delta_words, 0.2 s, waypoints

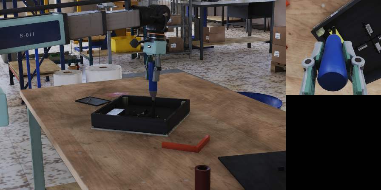R 26 367 1714, -11 99 -8, -61 0 80, 31. Base. Camera 583, -1 25 97, 100 2 0

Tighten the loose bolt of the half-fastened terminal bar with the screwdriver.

R right 12 away 4 close 10
